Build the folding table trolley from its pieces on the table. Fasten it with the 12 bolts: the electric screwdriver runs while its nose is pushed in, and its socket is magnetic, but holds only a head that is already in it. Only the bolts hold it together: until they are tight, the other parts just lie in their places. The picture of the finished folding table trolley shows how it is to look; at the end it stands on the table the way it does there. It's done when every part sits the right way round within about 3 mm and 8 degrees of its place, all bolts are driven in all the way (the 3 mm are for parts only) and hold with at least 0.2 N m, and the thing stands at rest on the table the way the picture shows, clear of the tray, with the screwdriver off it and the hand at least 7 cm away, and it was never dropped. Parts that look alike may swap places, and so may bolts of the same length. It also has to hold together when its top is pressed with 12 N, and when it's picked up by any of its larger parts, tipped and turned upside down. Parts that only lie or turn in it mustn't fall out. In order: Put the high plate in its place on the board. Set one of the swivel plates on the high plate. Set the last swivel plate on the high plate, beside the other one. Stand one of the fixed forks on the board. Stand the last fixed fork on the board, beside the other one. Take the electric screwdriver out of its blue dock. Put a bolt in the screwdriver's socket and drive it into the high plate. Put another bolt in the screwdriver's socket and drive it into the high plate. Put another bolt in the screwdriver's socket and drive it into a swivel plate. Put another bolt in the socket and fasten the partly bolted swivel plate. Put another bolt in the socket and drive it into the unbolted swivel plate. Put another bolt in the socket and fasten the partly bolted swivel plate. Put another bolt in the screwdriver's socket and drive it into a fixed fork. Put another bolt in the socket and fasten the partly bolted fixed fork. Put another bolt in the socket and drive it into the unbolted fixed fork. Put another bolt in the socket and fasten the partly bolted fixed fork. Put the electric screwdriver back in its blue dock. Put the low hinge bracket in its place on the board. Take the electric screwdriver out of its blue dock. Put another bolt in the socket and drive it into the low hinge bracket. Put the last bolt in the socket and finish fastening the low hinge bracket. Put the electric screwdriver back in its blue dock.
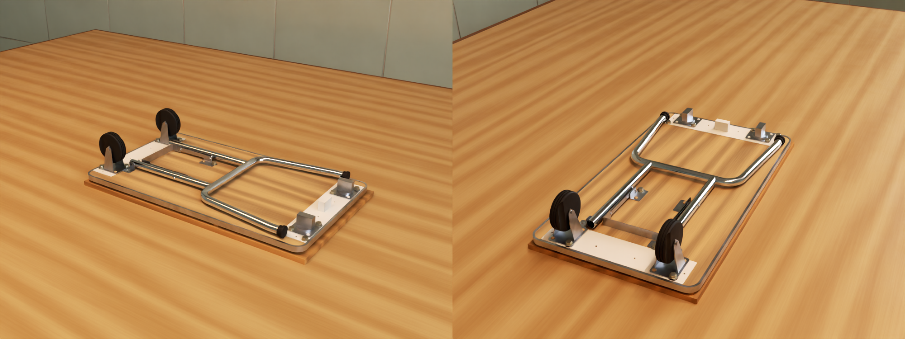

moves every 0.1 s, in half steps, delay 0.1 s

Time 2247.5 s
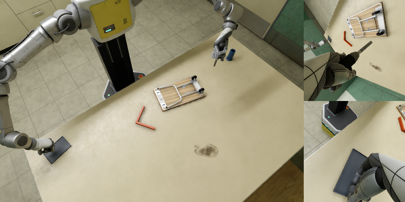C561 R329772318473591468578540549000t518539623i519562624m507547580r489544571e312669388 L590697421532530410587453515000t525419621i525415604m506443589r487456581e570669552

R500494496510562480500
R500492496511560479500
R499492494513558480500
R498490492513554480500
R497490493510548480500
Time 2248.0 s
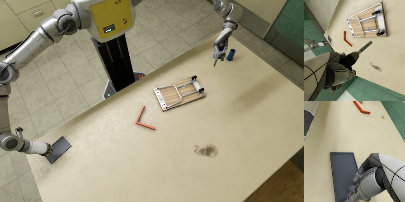C561 R330770317480598494598520499000t518539623i519562624m507547580r489544571e312674390 L590697421532530410587453515000t525419621i525415604m506443589r487456581e570669552

R498492496508542484500
R498492496509536487500
R498494496509530487500
R499494497505522489500
R497494501503516492500
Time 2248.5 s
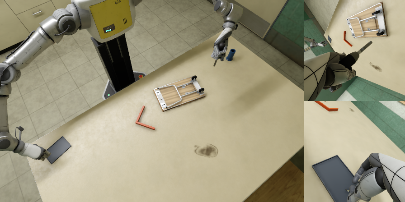C561 R330768315496600509593507463000t518539623i519562624m507547580r489544571e311677392 L590697421532530410587453515000t525419621i525415604m506443589r487456581e570669552

hold
hold
hold
hold
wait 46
R502508501
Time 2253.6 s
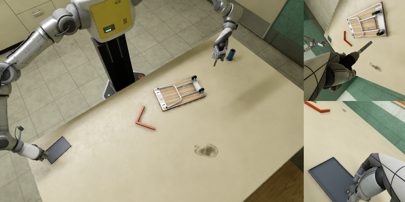C561 R330768315500599510590504457000t518539623i519562624m507547580r489544571e310677393 L590697421532530410587453515000t525419621i525415604m506443589r487456581e570669552

R502528501500496500500
R500542500500494500500
R500544500
R500538500499498502500
R501528503
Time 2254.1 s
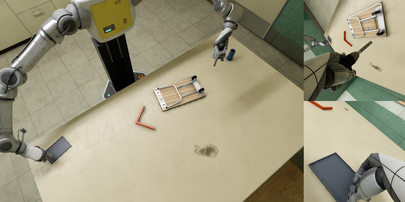C561 R330776315500599511591504459000t518539623i519562624m507547580r489544571e315685391 L590697421532530410587453515000t525419621i525415604m506443589r487456581e570669552

R500516504
R498506503
hold
hold
Rt500502500i500499500
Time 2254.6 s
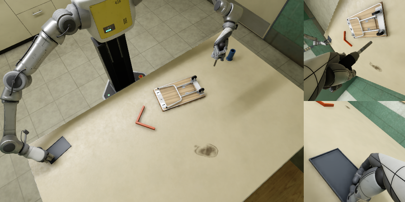C561 R330780315500599510592504460000t518539623i519561624m507547580r489544571e317689390 L590697422532530410587453515000t525419621i525415604m506443589r487456581e570669552

Rt501505500i501496501
Rt501506500
Rt501505500i500496501
Rt500503499i500498499
Rt500504498i500496498m500500498r500500498
Rm500500496r500500497
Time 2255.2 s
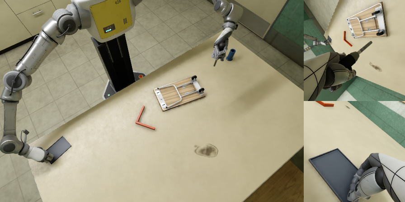C561 R330780315500599510592504460000t519544623i519557624m507547580r489544571e317689390 L590697422532530410587453515000t525419621i525415604m506443589r487456581e570669552

Rr500500497
Rm500500497r500500497
Rm500500498r500501498
hold
hold
Rr500500499
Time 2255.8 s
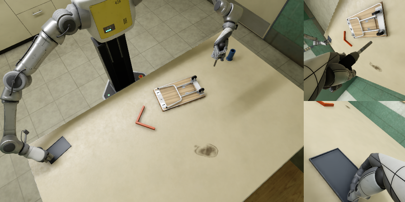C561 R330780315500599510591504460000t519545622i520557623m507548574r489545566e317689390 L590697421532530410587453515000t525419621i525415604m506443589r487456581e570669552

Rm500500499
hold
hold
Rt500504499
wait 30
Rt500504498
Rt500504498
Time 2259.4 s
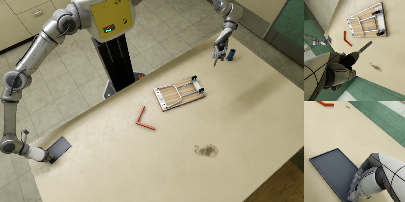C561 R330780315500599510591504460000t519545623i520557623m507548574r489545565e317689390 L590697421532530410587453515000t525419621i525415604m506443589r487456581e570669552

Rt500504498
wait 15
Rt500504498
Rt500504498
hold
Ri500498500
hold
hold
hold
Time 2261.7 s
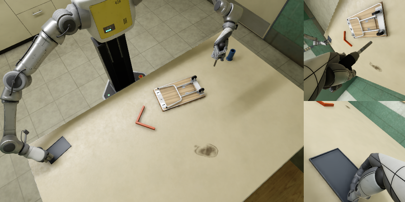C561 R330780315500599510591504460000t519545623i520556623m507547574r489545565e317689390 L590697421532530410587453515000t525419621i525415604m506443589r487456581e570669552

Rt500504498
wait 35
R501482503 L487508494501498503500
R504460505 L469522485502498504500
R526446512498486499500t500504498 L454534475505492510500
R555448526498468496500 L444540469509486520500
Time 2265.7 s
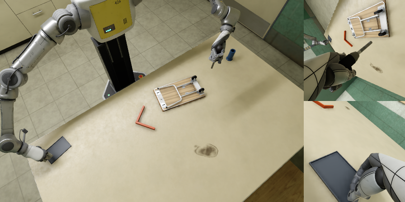C561 R331775315499599510592505461000t519545623i520556624m507547574r489545565e314685391 L585701419533531411588454516000t525419621i525415604m506443589r487456581e570671551

R576458534498460496500 L439548461512482526500i500506498
R586468536498458496500 L437554457513478532500
R591478537499458494500 L436556455513474535500
R592482538499460494500 L435556454515472536500
R594484539498462496500 L436554452516472539500
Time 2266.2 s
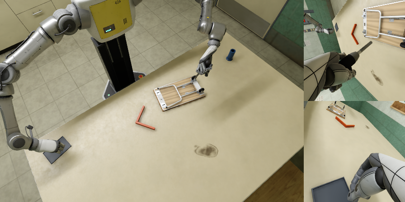C561 R352767324499600507600502497000t519545623i520556624m507547574r489545565e312674390 L569716407539551423592476531000t525419621i525415604m506443589r487456580e571681541

R592484538499462497500 L438556453516472541500
R590484538499462497500 L438556453518470542500
R588486540499464494500 L435554454519468545500
R590488541499464494500 L435552456519466545500
R593486540499464497500 L435554456519466545500e455580433
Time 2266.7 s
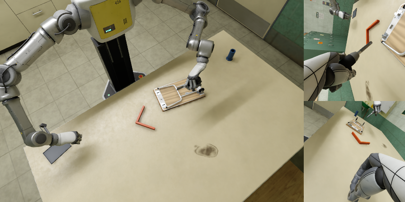C561 R377763334499600504595499531000t519545623i519557624m507547574r489545565e316673385 L552733394532576444584504554000t525419621i525415604m506444589r487456580e565701523

R592486538499466497500e540508466 L437552457520466546500
R592486535499466497500 L436550459520466546500
R592486535498466496500 L438546463517468544500
R592490538498466496500 L439544468516470541500
R591490539499466497500 L443534473515474536500
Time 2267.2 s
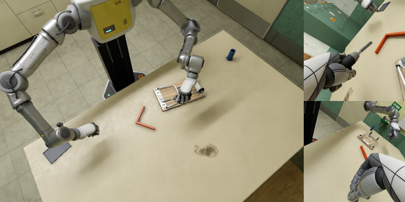C561 R402761343500600502580498560000t519545622i519557624m507547574r489545565e326675377 L534748383510594467557522579000t525419621i525415604m506444589r487456580e551719506

R590490541499466497500t500504499i501497498 L447528478512478529500
R591488539499466497500t500503499 L452520486507486519500
R591488539498466499500t500503499 L454512494
R590488538497466498500t500503499 L462506497499498502500
R588490537498466496500t500503499 L471502498
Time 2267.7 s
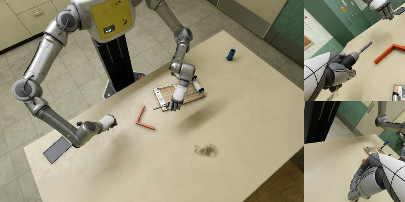C561 R427759353502600501556498583000t519546622i520557624m507547574r489545565e343680368 L520755378497597475541524588000t525419621i525415604m506444589r487456580e540728499

R591490537499466497500t500503499 L483500501
R594490539498466499500t500503499
R595488537497466498500t500503499
R593484536498466496500t500503499
R587484534498468496500t500503499
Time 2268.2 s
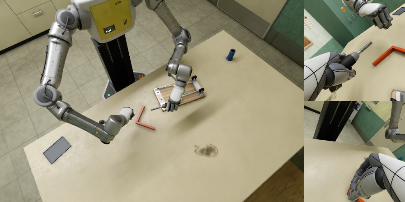C561 R452757362504600500526499597000t519546622i520557624m507547574r489545565e367685362 L517755378497597475541524588000t525419621i525415604m506444589r487456580e537730498

R582486531497470498500t500503499i500496498
R573484527497470498500t500503499
R563480524497472498500t500503499
R554478520498478499500t500503499
R544478516498484499500t500503499
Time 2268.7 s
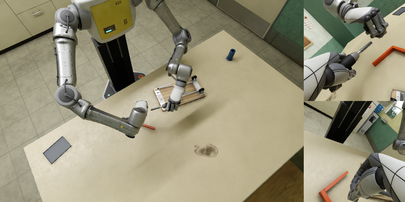C561 R472752369506600500498500600000t519545622i519557624m507547574r489545565e392685361 L517755378497597475541524588000t525419621i525415604m506444589r487456580e537730498

R533480512498492499500t500503499
R525480506t500503499
R514488504t500503499
R503494502t500503499
Rt500503499
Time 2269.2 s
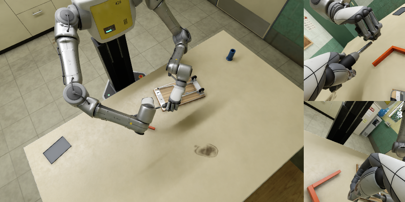C561 R480748371506600500493501600000t519545622i519557624m507547574r489545565e402682362 L517755378497597475541524588000t525419621i525415604m506444589r487456580e537730498

Rt500503499
Rt500503499
Rt500503499
Rt500503499
Rt500503499
Rt500503499
Rt500503499
Rt500503499
Rt500503499
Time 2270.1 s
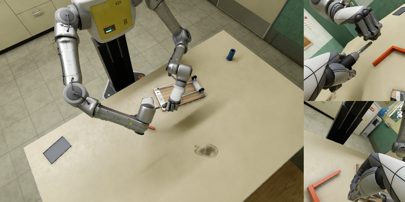C561 R479748371506600500493501600000t519545623i519557624m507547574r489545565e401682362 L517755378497597475541524588000t525419621i525415604m506444589r487456580e537730498

Rt500503499
Rt500502499
Rt500502499
Rt500503499
Rt500503499
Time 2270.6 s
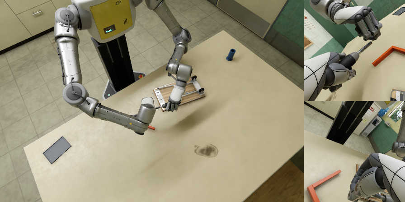C561 R479748371506600500493501600000t519545623i519557624m507547574r489545565e401682362 L517755378497597475541524588000t525419621i525415604m506444589r487456580e537730498

Rt500503499
Rt500503499
Rt500503499
Rt500503499
Rt500503499
Rt500503499
Rt500503499
Rt500503499
Rt500503499
Rt500503499
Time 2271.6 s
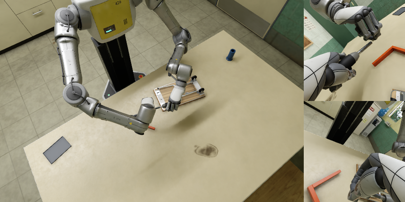C561 R479748371506600500493501600000t519545623i519557624m507547574r489545565e401682362 L517755378497597475541524588000t525419621i525415604m506444589r487456580e537730498

Rt500503499
Rt500503499
Rt500503499
Rt500503499
Rt500503499
Rt500503499
